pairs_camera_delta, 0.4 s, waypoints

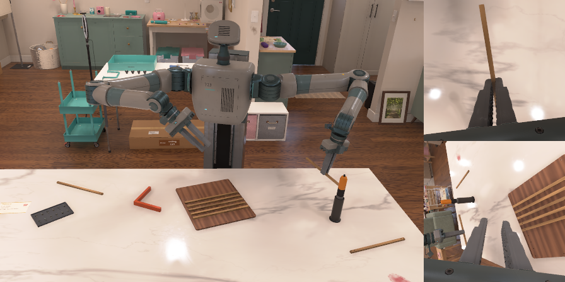R -29 20 1538, 71 68 16, -64 54 55, 26. L 523 141 1747, -18 86 47, 87 -8 48, 6. Base. Camera 1775, 3 -89 -45

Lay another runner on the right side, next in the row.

R: position x=+4 y=-26 z=-18 rotation rx=-5.8 ry=-1.5 rz=-7.1 | L: position x=-145 y=-41 z=-47 rotation rx=-0.9 ry=+6.4 rz=+12.7 grip=-6 | base forward=+0 left=+0 turn_left=+0.0
